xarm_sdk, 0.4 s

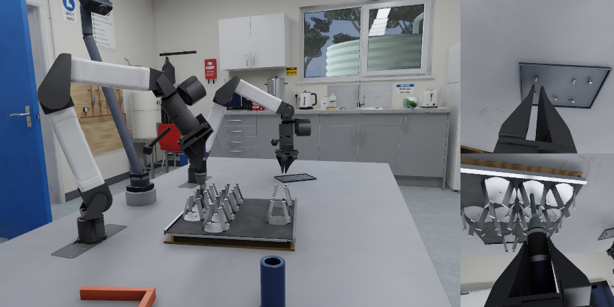R 259 -91 157, 48 26 -84, -46 89 1, 33. L 401 432 35, 3 -8 -100, 90 44 -1, 10. Camera 672 -941 344, -34 93 -16, 94 34 -3
right.set_servo_cartesian([258.9, -91.2, 156.8, 179.5, 32.8, -152.7])
right.set_gripper_position(373)
left.set_servo_cartesian([400.6, 431.6, 34.9, -179.4, 4.7, 116.0])
left.set_gripper_position(119)

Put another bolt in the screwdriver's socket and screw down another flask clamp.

right.set_servo_cartesian([258.9, -91.2, 156.6, 179.5, 32.9, -152.8])
right.set_gripper_position(260)
left.set_servo_cartesian([400.6, 431.6, 34.9, -179.5, 4.8, 116.1])
